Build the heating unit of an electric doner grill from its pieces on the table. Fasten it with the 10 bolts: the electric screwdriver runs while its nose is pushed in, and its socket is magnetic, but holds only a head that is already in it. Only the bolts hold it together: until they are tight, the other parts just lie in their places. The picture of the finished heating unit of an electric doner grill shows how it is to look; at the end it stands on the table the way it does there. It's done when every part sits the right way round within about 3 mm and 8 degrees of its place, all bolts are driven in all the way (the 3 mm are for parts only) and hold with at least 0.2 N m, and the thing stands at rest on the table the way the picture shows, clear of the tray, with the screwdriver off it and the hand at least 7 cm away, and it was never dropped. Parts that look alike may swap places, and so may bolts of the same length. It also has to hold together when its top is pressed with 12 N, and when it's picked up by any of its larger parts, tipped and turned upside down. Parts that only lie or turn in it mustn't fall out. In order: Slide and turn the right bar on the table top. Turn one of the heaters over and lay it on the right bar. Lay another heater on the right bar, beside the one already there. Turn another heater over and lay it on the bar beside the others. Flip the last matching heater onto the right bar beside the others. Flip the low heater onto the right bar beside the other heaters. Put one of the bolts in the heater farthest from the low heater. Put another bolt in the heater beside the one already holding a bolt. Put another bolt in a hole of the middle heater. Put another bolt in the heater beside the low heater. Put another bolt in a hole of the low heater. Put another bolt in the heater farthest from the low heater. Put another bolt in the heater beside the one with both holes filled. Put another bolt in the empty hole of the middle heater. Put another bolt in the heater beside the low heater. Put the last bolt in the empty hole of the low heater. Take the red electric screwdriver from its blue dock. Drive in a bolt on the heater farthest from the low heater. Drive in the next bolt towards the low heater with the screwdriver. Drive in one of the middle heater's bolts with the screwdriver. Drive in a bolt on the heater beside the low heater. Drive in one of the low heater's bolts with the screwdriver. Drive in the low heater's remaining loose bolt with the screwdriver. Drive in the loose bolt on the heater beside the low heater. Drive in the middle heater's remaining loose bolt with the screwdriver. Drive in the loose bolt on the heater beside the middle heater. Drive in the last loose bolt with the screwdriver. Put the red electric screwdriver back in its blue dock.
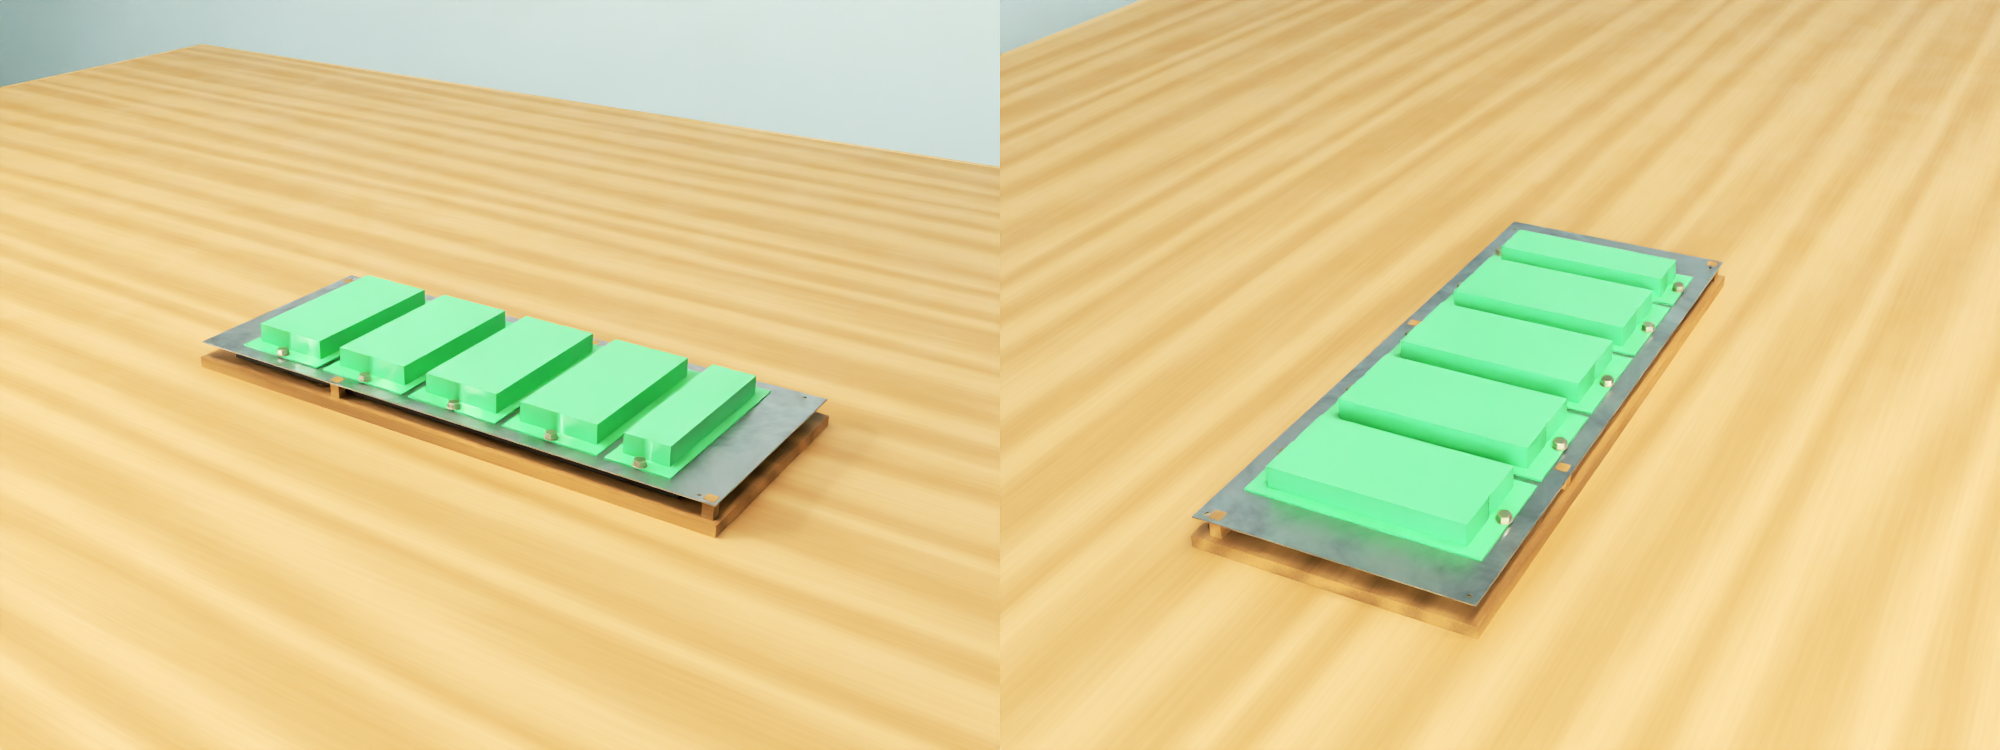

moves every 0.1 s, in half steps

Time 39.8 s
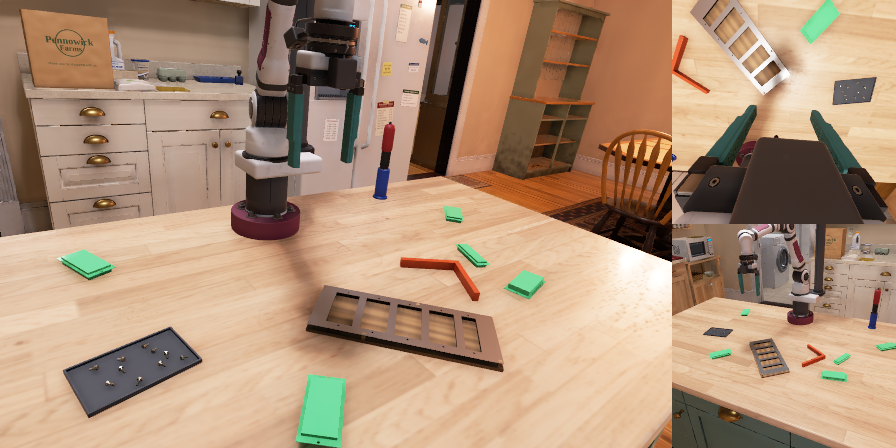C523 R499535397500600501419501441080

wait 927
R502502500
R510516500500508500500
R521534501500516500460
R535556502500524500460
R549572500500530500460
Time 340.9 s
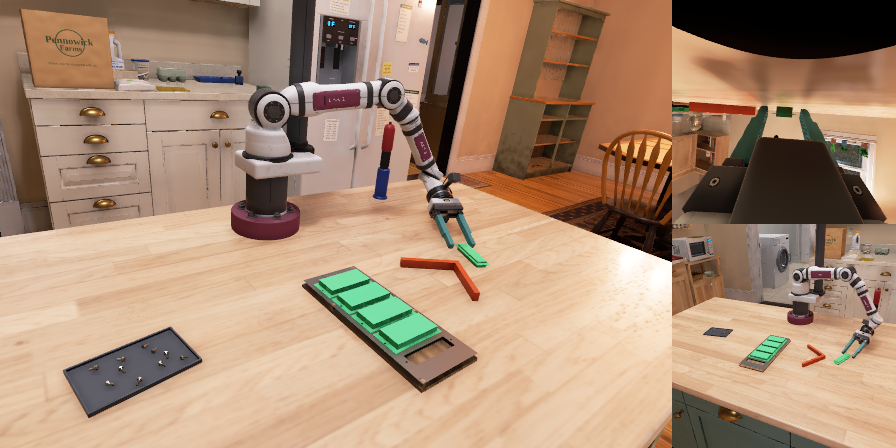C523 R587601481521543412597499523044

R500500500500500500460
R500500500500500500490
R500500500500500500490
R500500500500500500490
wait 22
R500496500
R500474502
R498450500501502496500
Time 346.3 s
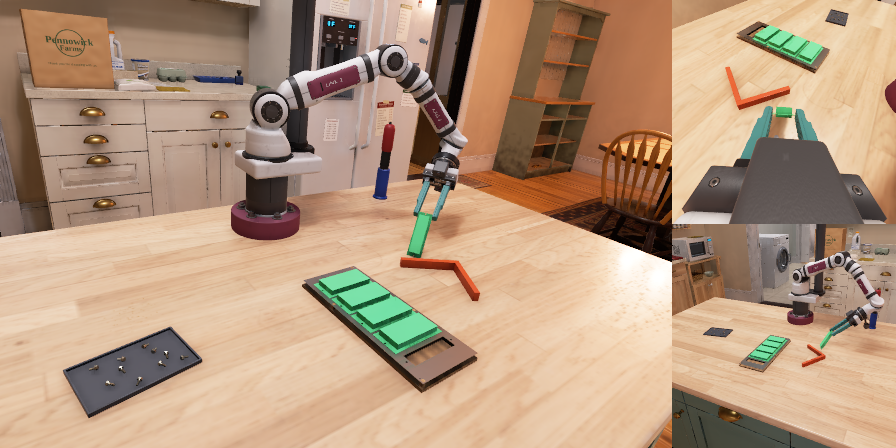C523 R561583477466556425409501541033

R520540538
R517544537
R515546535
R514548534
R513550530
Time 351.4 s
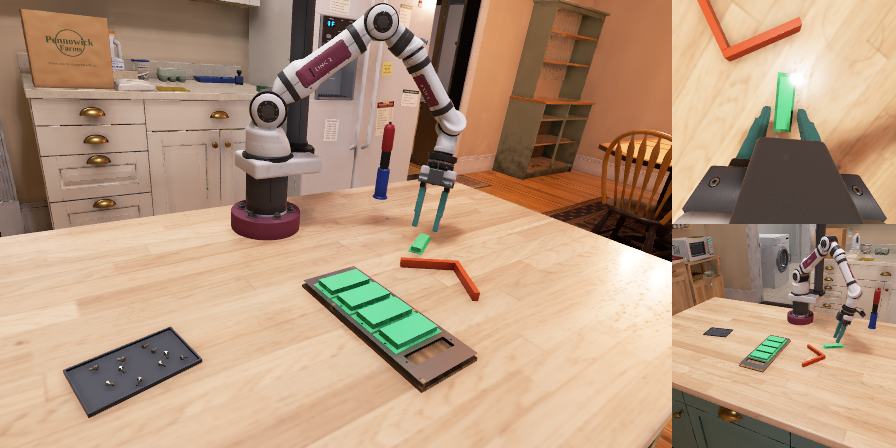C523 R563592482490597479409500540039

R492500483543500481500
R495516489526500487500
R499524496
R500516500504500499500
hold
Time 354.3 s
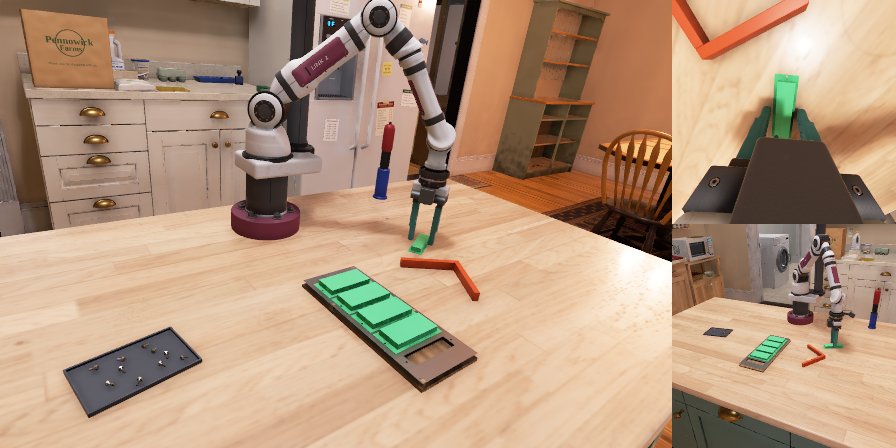C523 R562600481500600499409501542039

R500506500
R500504500
R500504500500500500461
hold
hold
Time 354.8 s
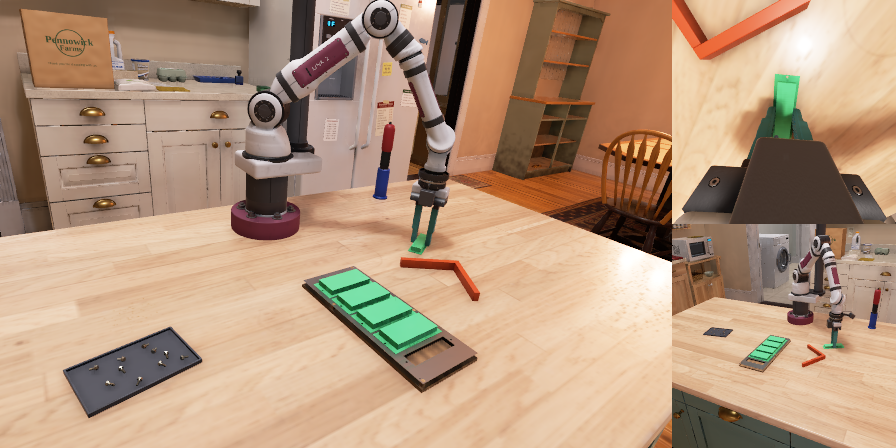C523 R562601481500600499409501541023

hold
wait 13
R502484500
R501458498
R503452470500504500500
R503470429500510502500
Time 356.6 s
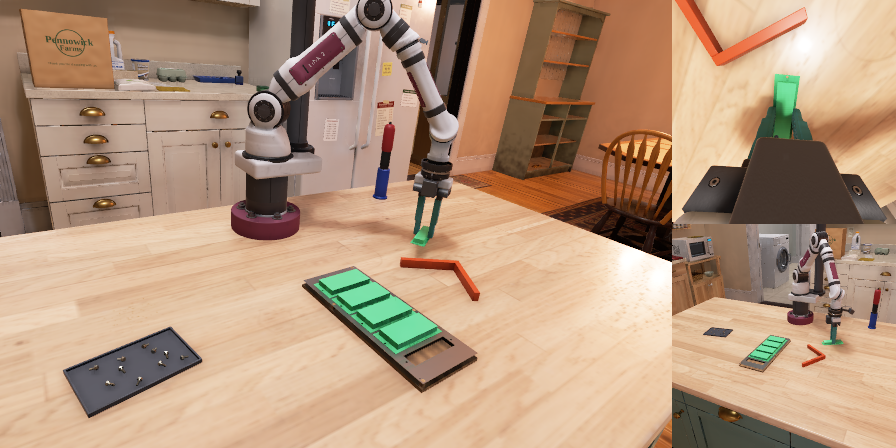C523 R562594477500600499410501543023

R504486398499514502500
R503490386498516500500
R500490385498516500500
R497490387498516500500
R495492388496514501500
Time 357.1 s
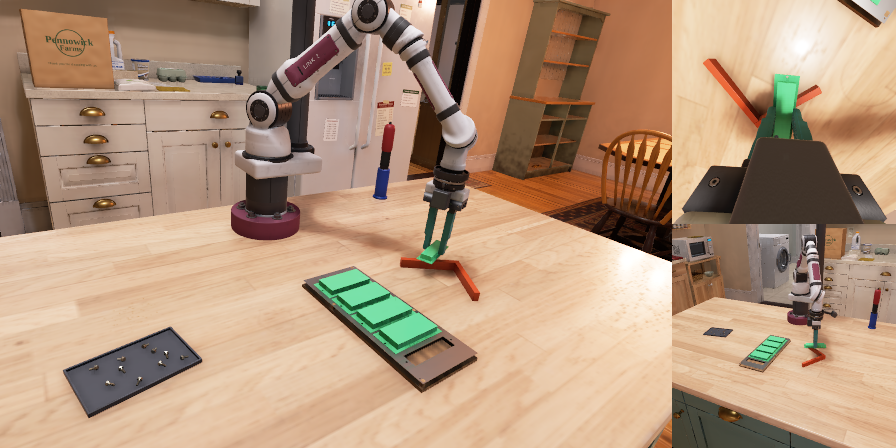C523 R562592449499600500417499555023

R493496386496514501500
R490496385498516500500
R490498385498516499500
R488500385498516499500
R485502388496516501500
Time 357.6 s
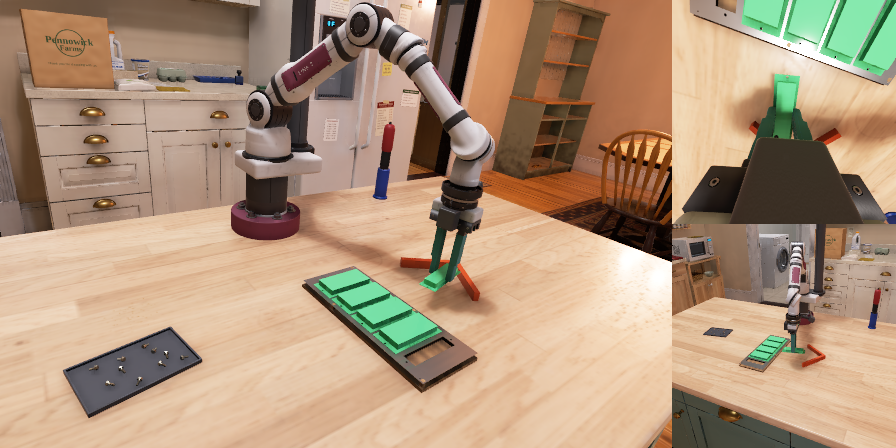C523 R560591420499600500425499566023

R481504389498516500500
R478502386498514499500
R474500385498514499500
R470496386498516499500
R465496391498516499500
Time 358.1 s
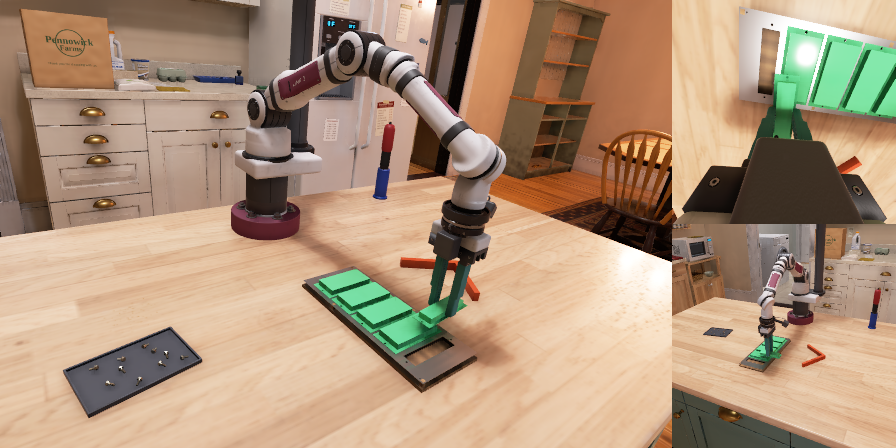C523 R553591391500600501435499576023

R463498398498516499500
R471510423498512499500
R483524455
R493524479496502501500
R498514492
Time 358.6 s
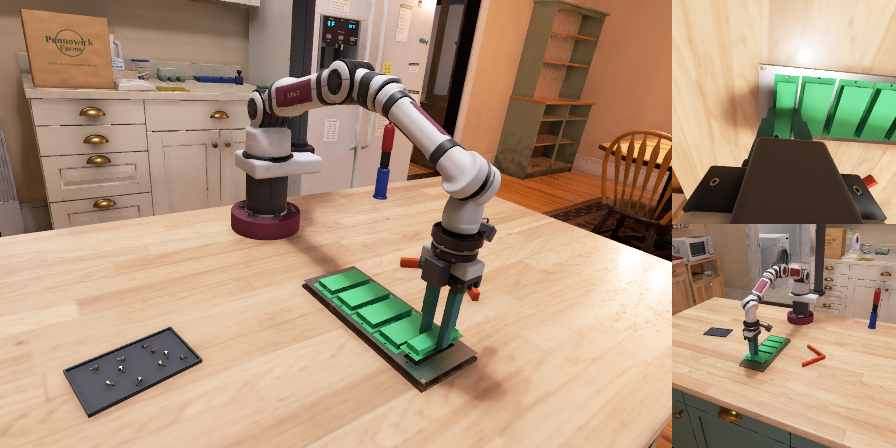C523 R548594378500600499440501580023

hold
hold
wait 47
R499502502
R497506505
R499508504
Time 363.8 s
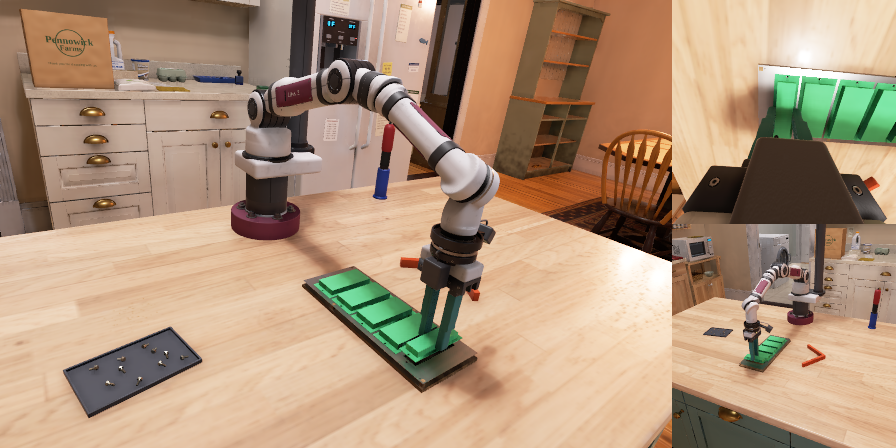C523 R547595378500600499440501580023

R499510502
R500508500
R500508498
R500506500
R500504500
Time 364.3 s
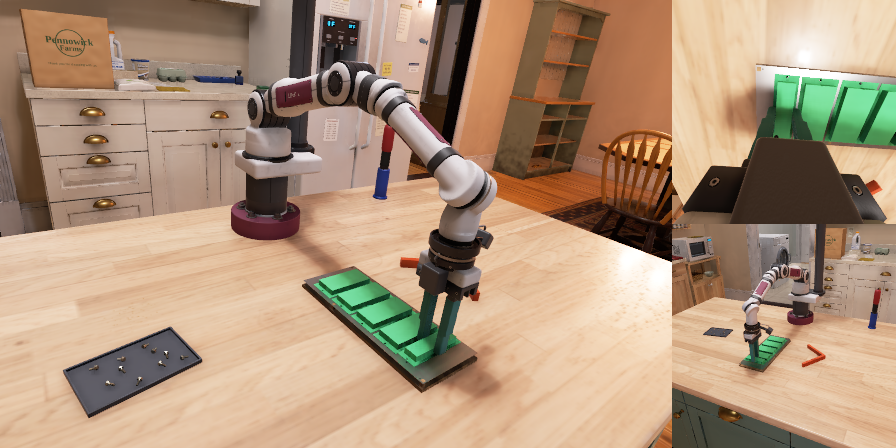C523 R547598378500600499440501580023

R500504500
R500504500
R500504500
R500504500
hold
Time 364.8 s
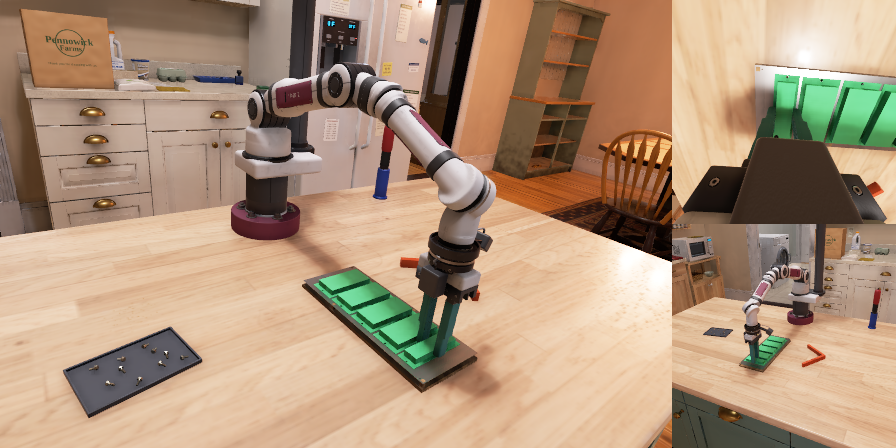C523 R547599378500600499440501580023

hold
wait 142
R500500500500500500515
R500500500500500500504
hold
hold
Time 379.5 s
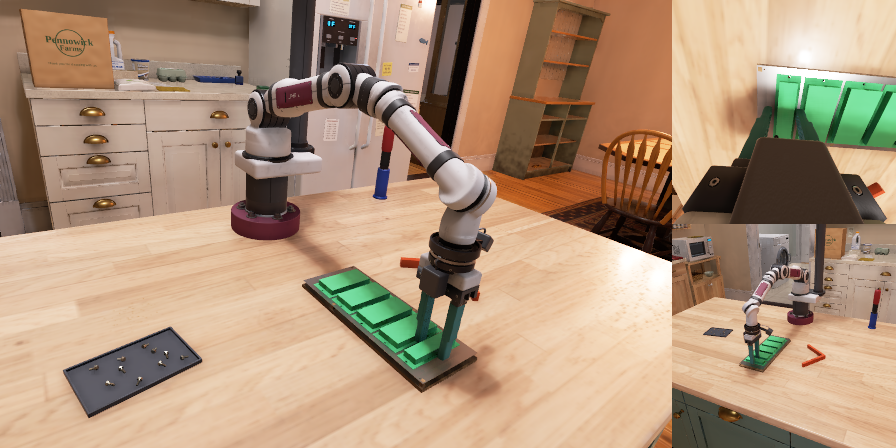C523 R547599378500600499440501580028

hold
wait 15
R500498500
R498482500
R493464498501500498500
R470464489512506483500
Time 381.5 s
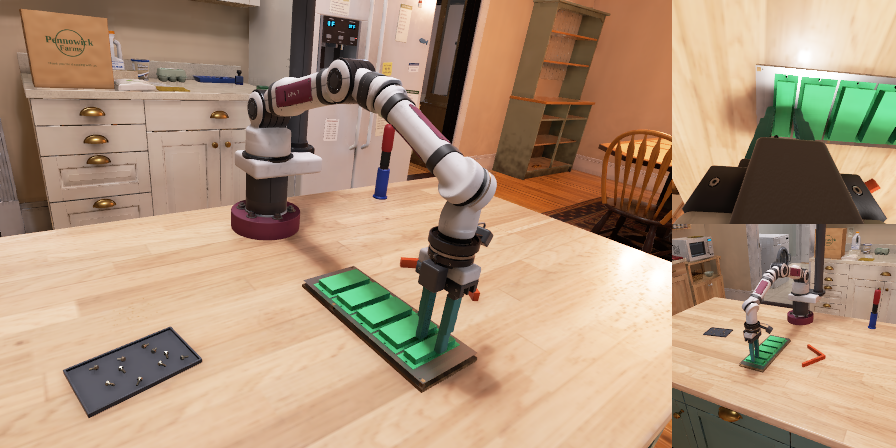C523 R547595378501600499440501580027

R441478479523514468495
R418492477526522455500
R406500478524526447500
R400502477520534446500
R401502475516540447500
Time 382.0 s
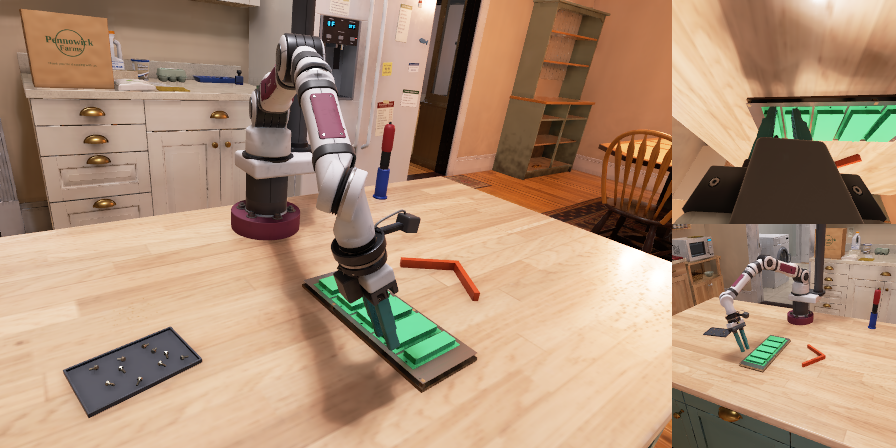C523 R527592373541590514458505591022

R402500477510546448500
R402500477505552452500
R400498477500560457500
R400496477497566462500
R400496477497572470500
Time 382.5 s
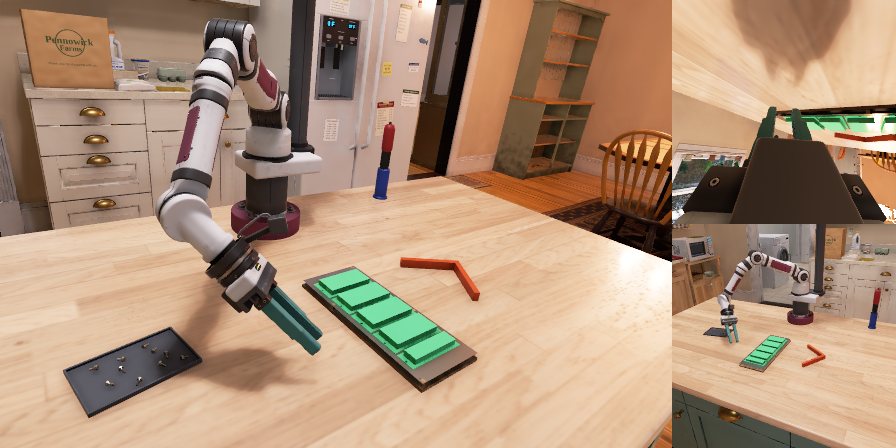C523 R501592367575564486509511599022

R399498473496574476500
R400498469498576484500
R399498467502578489500
R402500469507580494500
R402500470510580498500
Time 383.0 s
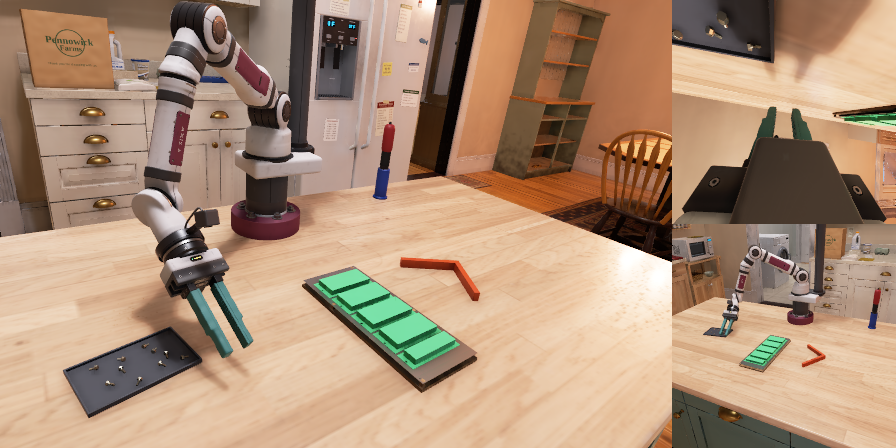C523 R474591359557554438571506570022

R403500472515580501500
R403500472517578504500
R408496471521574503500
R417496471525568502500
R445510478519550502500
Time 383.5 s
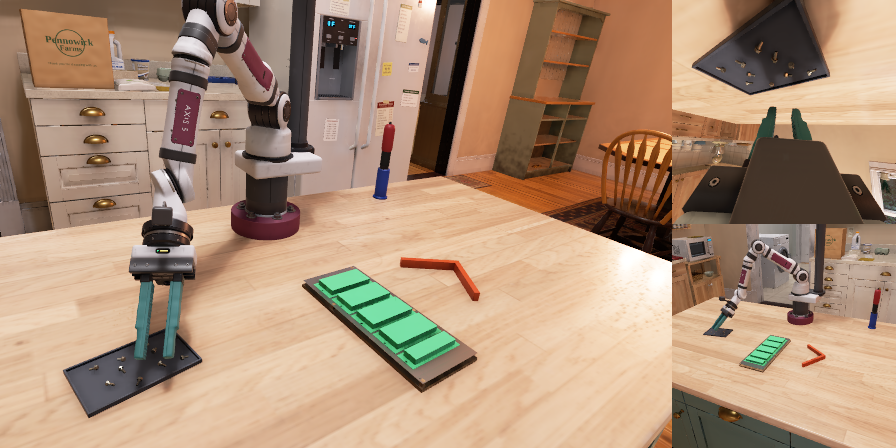C523 R449591352510566426599500513022

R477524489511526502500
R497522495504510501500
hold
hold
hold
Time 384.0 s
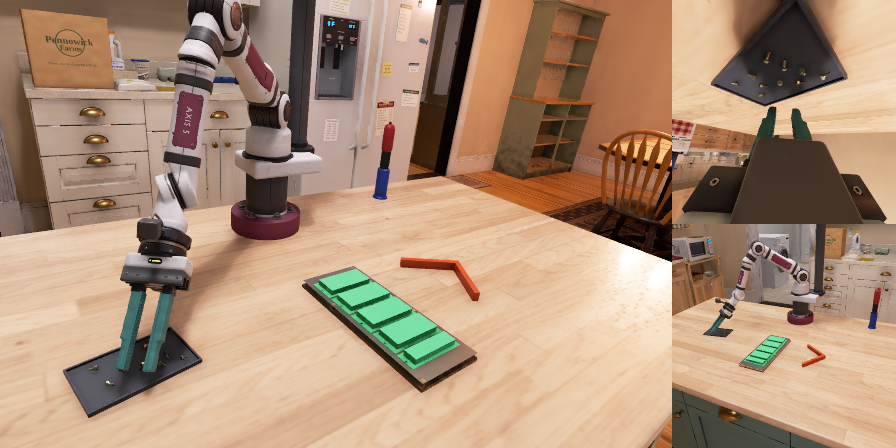C523 R446595351500570429600500501022

hold
hold
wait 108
R500494500
R498478500498500500500
R497470505492500500500
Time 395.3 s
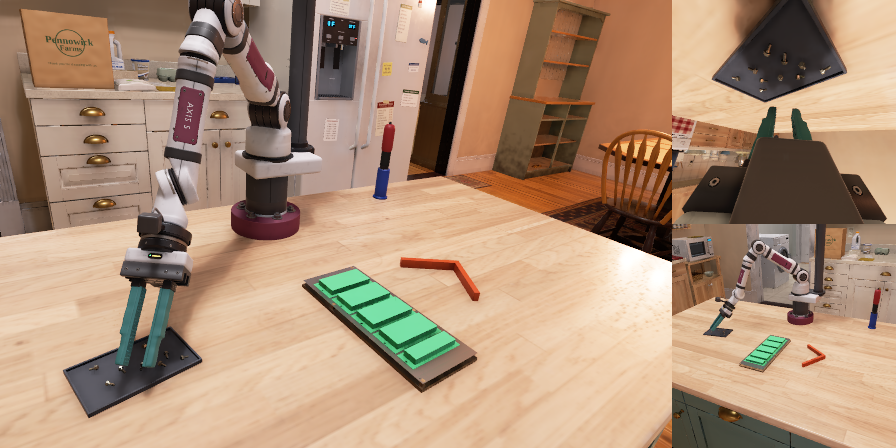C523 R446592351500569428600500501022

R496476516481498498500
R494490524473496498500
R492500527469494499500
R492508527467496500500
R494512526469496499500
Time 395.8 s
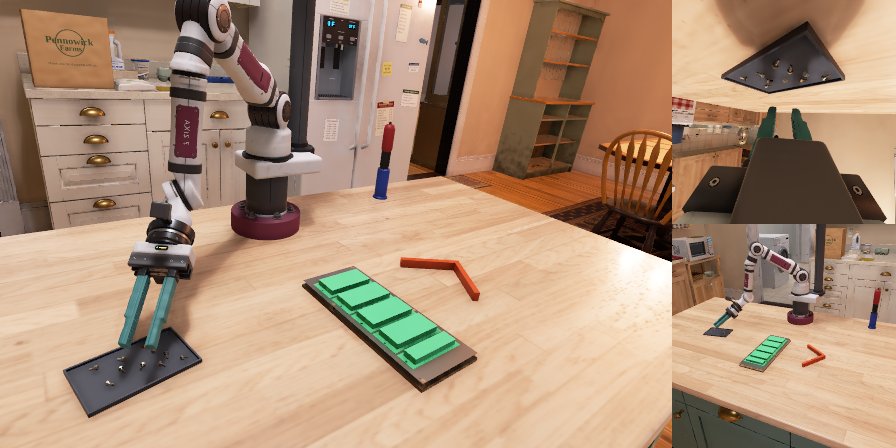C523 R444591357503550413600500504022

R493518522475498498500
R495526514485498498500
R499526506494500499500
R500516502498500500500
hold
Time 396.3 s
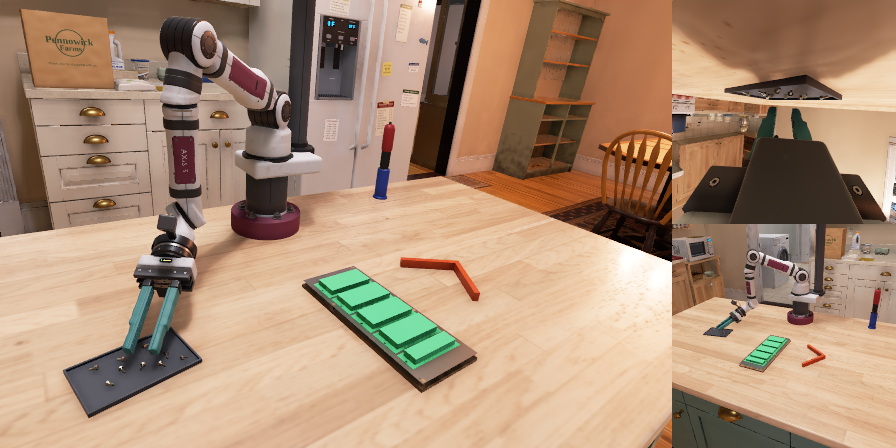C523 R443595360504541409600500505022

hold
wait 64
R500502500500498500488
R500508502500492500500
R500512502498490500500
R500512500
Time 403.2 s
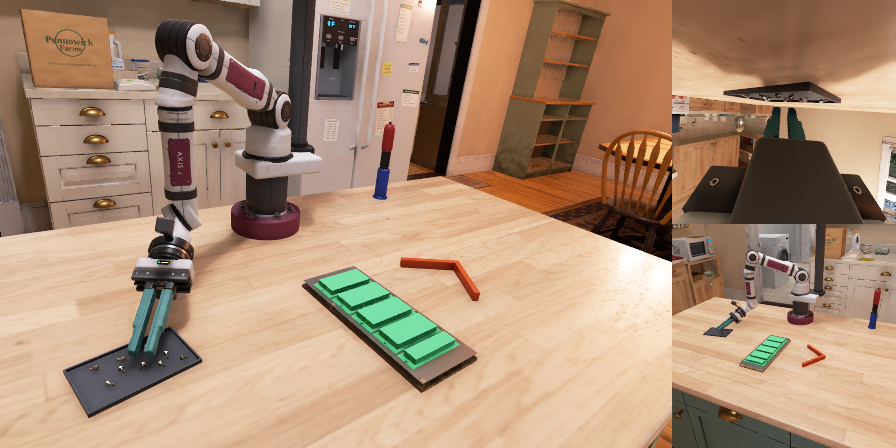C523 R443597360508541409600500509010

R502510500500498500500
R500510500
R500510500
R500508500
R500506500
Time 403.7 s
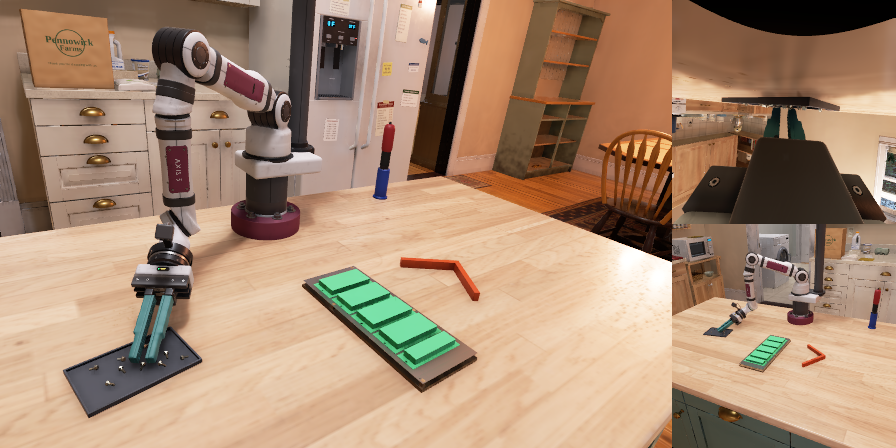C523 R444599360509541409600500510010

R500506500
R500504498
R500504498
R500504498500500500490
hold
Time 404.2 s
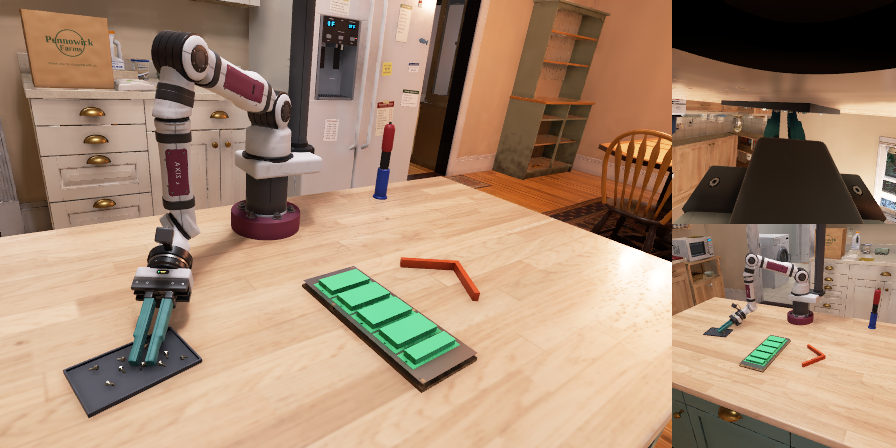C523 R443600360509541409600500510007

hold
hold
hold
hold
hold
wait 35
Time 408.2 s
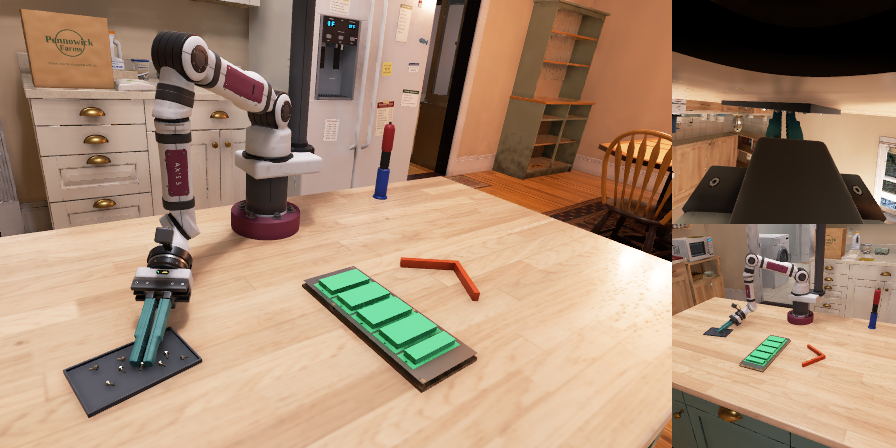C523 R443600359509541409600500510006

hold
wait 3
R502498501500498502500
R506480507500492508500
R514466513499482521500
R529470526496462542500
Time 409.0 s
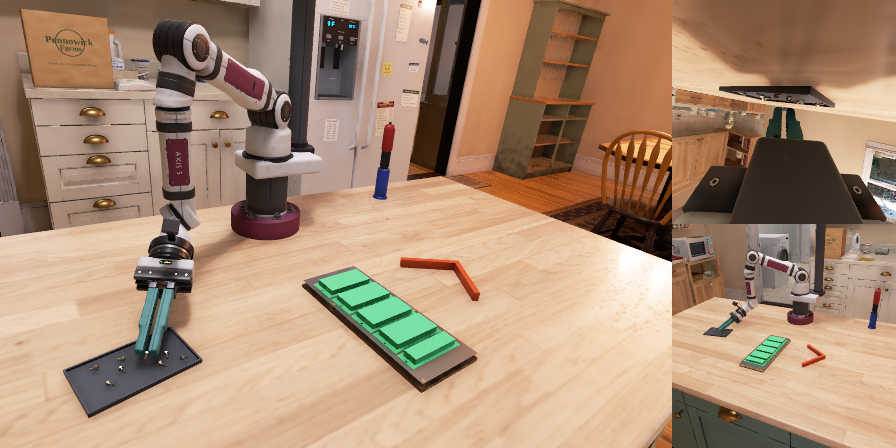C523 R445596361512542410598511518006

R542484535494444561500
R547492540492434570500
R546494538490430570500
R544492535490430568500
R541492531490428568500
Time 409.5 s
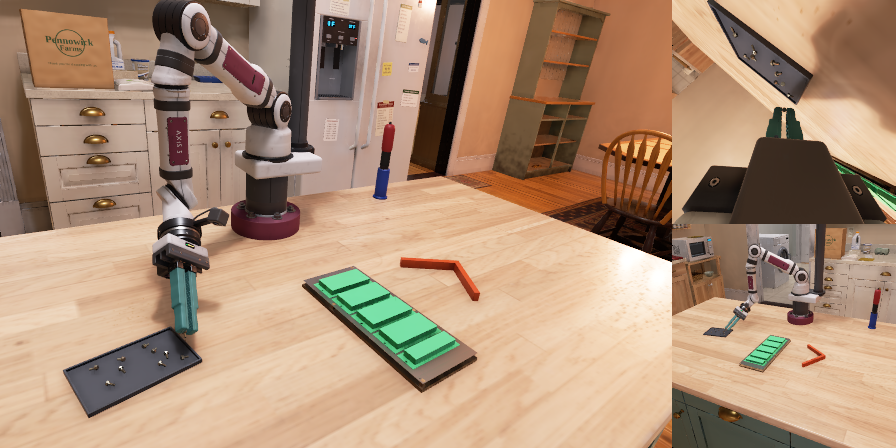C523 R457593371534549420550562560006

R538496530488428567500
R534498529485426565500
R533498527485424563500
R531500525484422562500
R526500522481422558500
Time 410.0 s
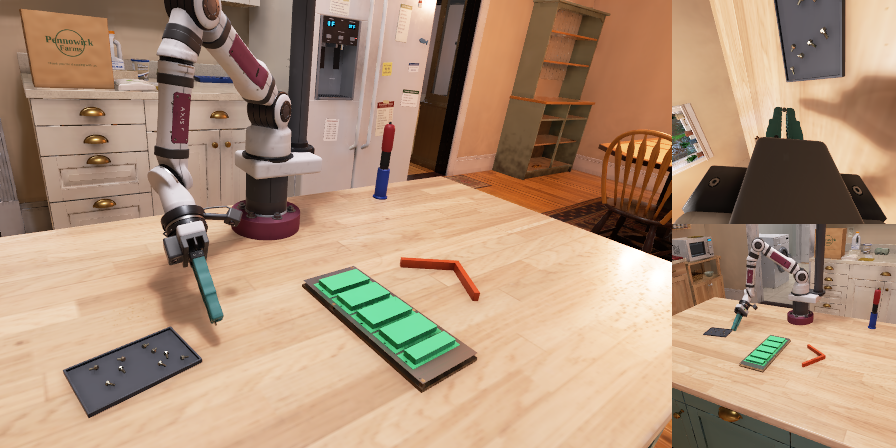C523 R466593378548564440467577555006

R524500521479420557500
R524502521478420555500
R524504523478420553500
R527504524479418550500
R529502526479416548500
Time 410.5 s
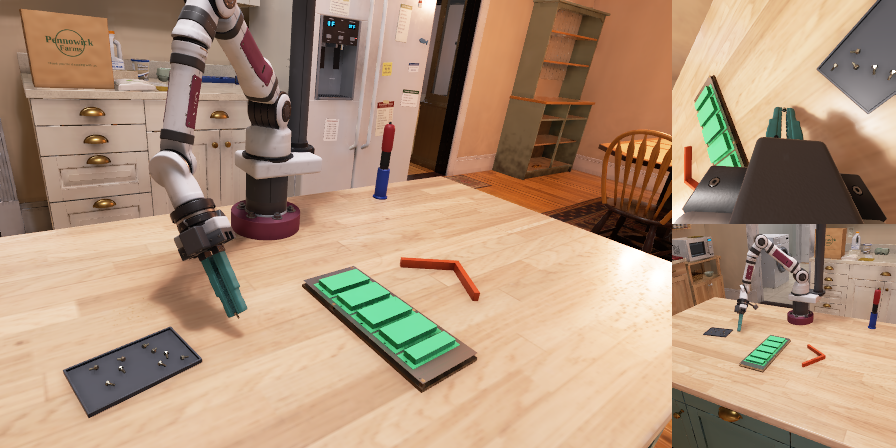C523 R473594385550578462415552495006

R529502526478414546500
R529500528479414542500
R534500531481414540500
R539500534482412537500
R544500537486410534500
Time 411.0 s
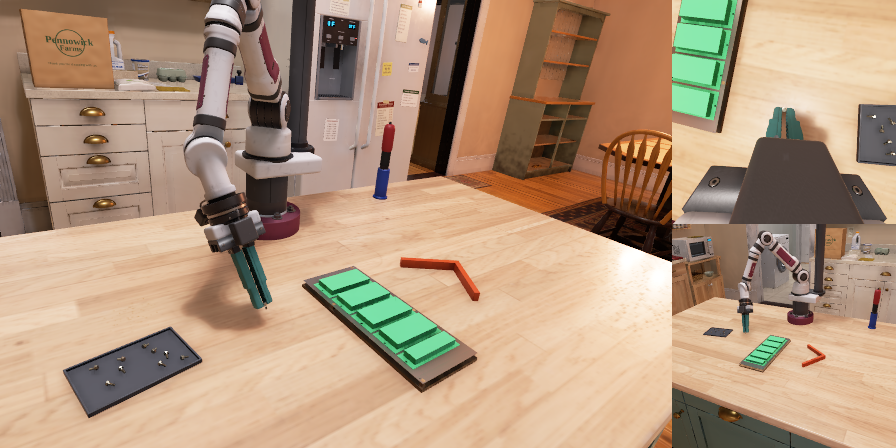C523 R481594393540590483435514425006

R547498540487408532500
R548496544489406530500
R549494548490406525500
R551494549495406522500
R554492551497404519500
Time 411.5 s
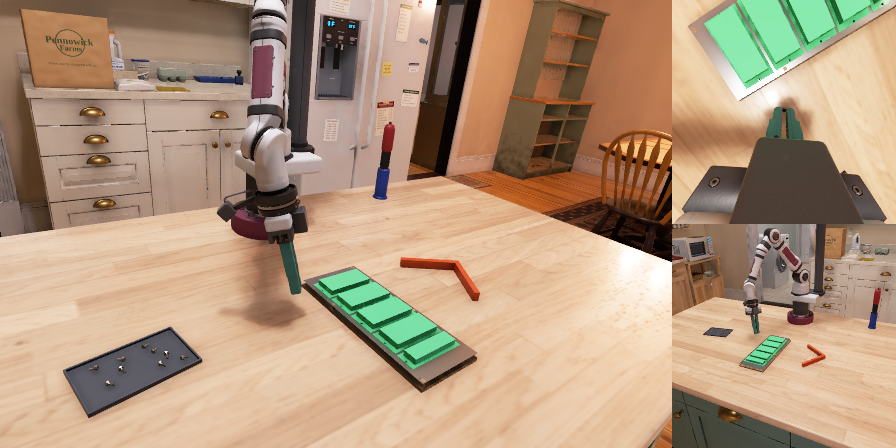C523 R493593405523597501512498401006

R554486551499406515500
R547488548502418510500
R535500535503444505500
R521512518502470501500
R508512508
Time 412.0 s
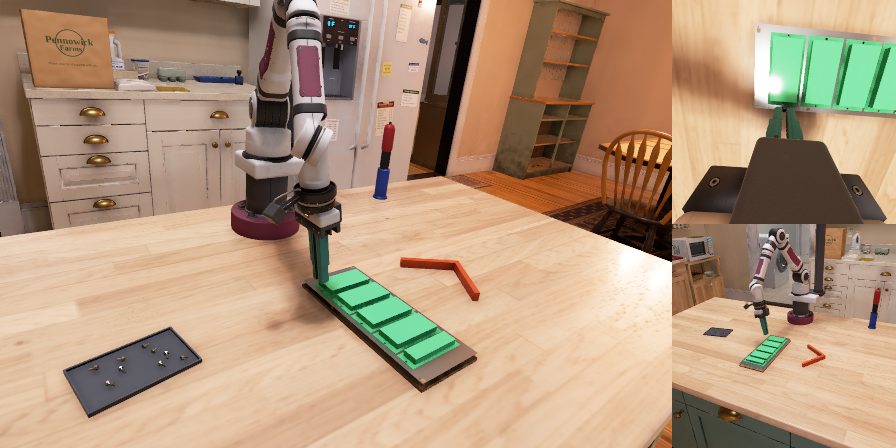C523 R502593413512599511561501421006

hold
R500500500
hold
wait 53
R500502500
R500508502
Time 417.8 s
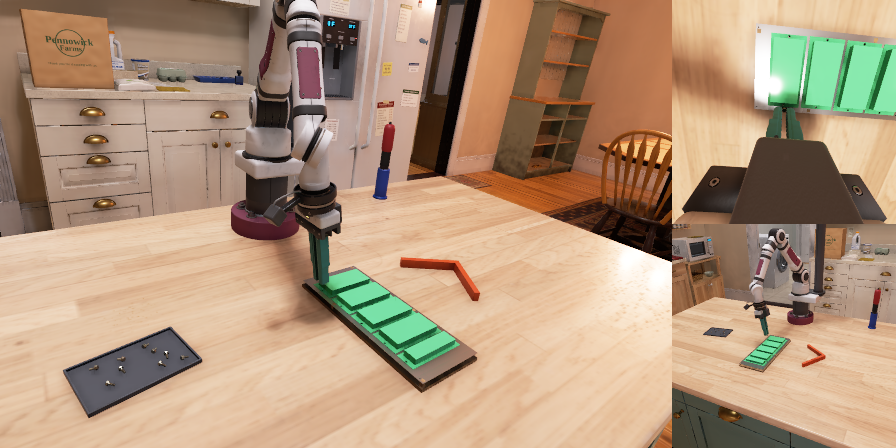C523 R502593413513599511560501420006

R501514504
R500516502
R500514500
R500510500
R500508500
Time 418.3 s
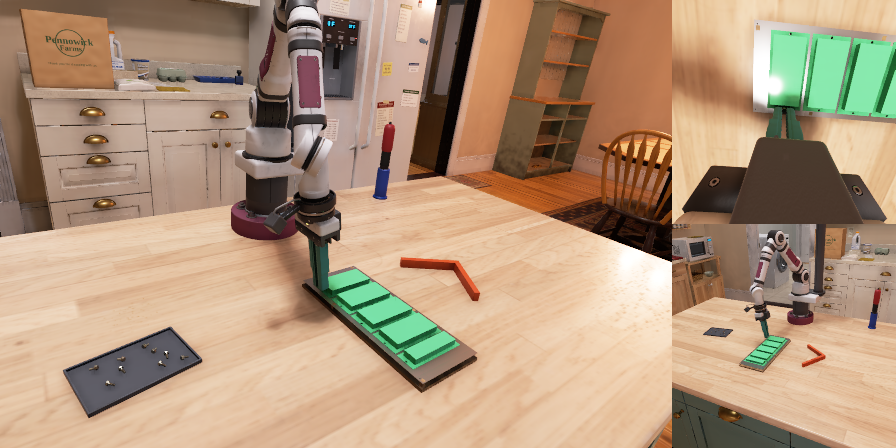C523 R502597414513599511560501420006

R500506500
hold
hold
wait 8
R500502500
hold
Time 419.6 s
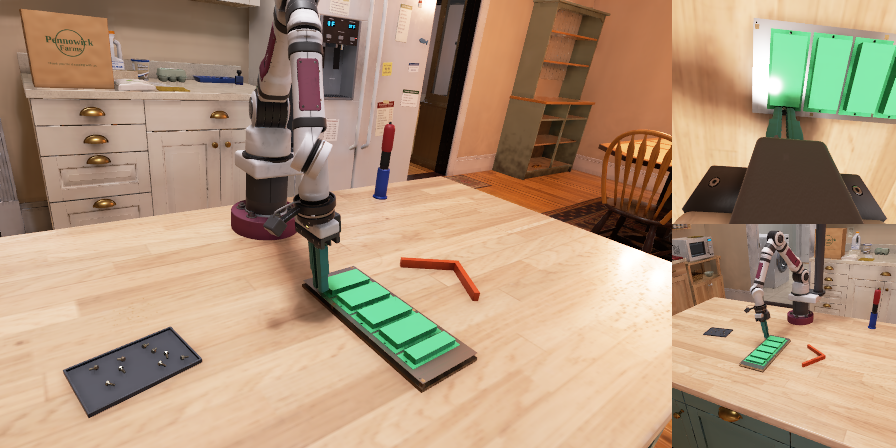C523 R502598414513599511560501420006

R500502500500500502500
R500504500
hold
R500504500
R500504500500500498500
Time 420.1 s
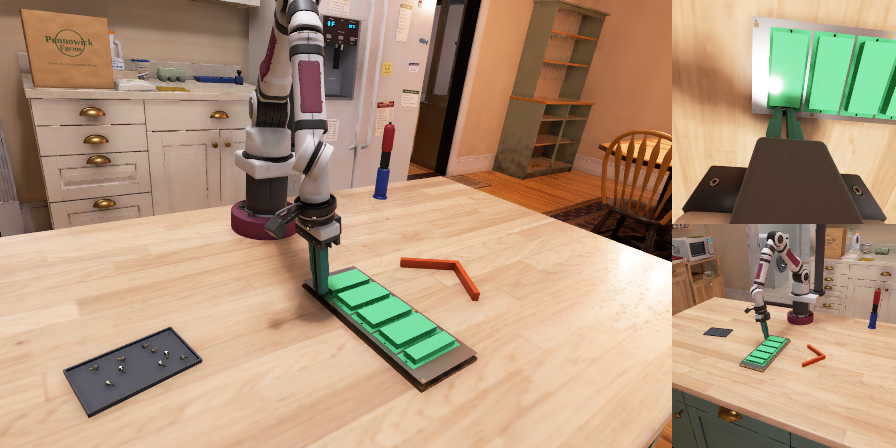C523 R502599414512599511560502420006

R500506500
R500504502501500496500
hold
R500502502500500500500
hold
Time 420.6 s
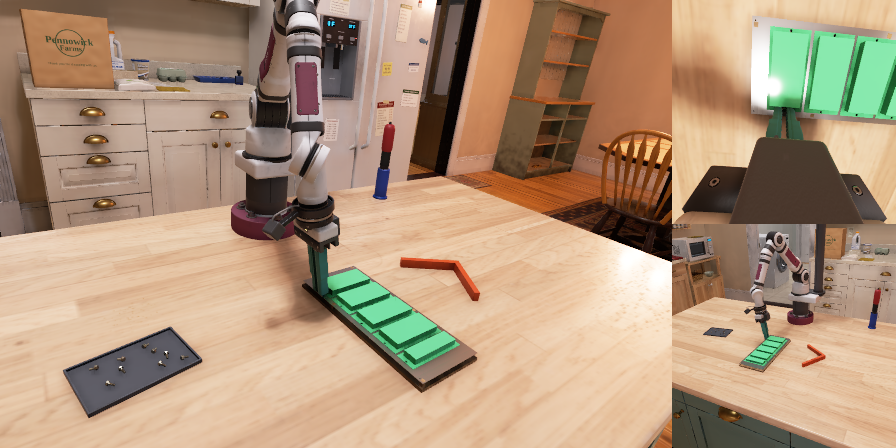C523 R502599414514598511560500420006

hold
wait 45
R500502502500500500514
R500502502500500500505
hold
R500502500
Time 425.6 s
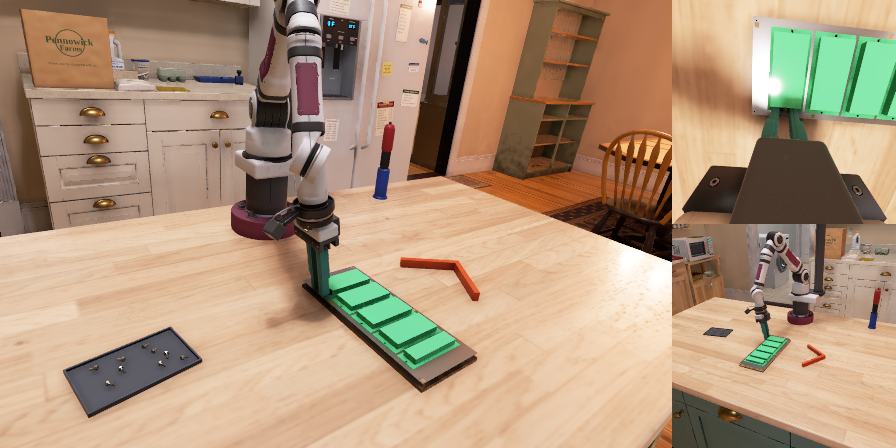C523 R502599414514598511560500420011

hold
hold
hold
hold
hold
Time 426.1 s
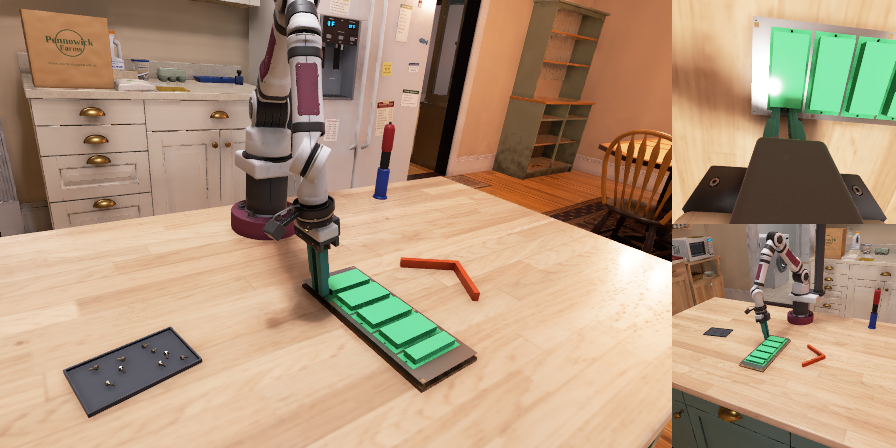C523 R502599414514598511560501420011

hold
hold
hold
hold
hold
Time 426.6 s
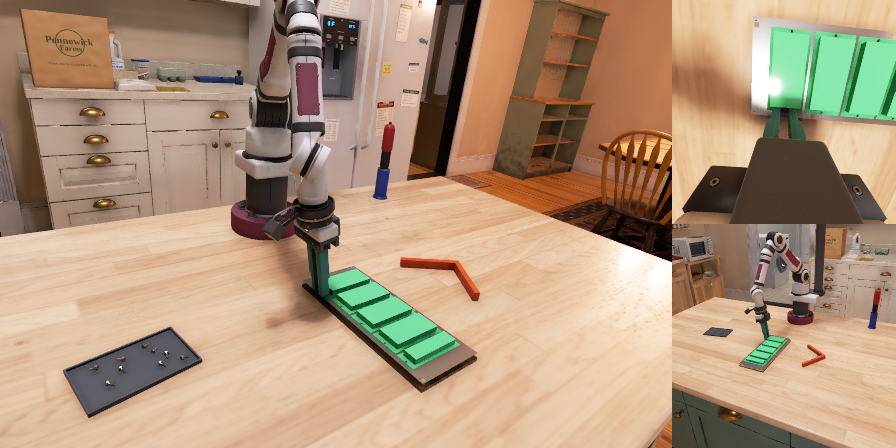C523 R502599414514598511560501420011

hold
hold
hold
hold
hold
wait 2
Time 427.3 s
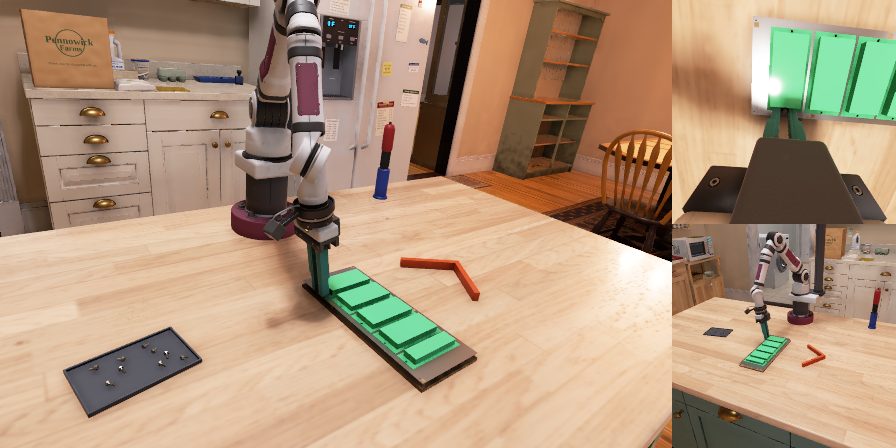C523 R502599414514598511560501420011

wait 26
R500492498502504500500
R497478497501510498500
R492474494505532497500
R484486492509566494500
R478498487514592490511
